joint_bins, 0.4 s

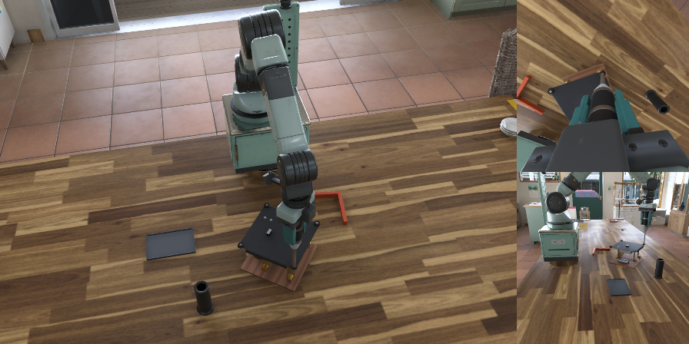R joints 5 38 8 90 -6 53 -39, 534 -27 255, 0 0 -100, 70 -71 0, 37. Camera 1272 -223 1213, -71 11 -70, 18 98 -3

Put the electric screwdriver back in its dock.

129 125 128 126 129 133 127 0
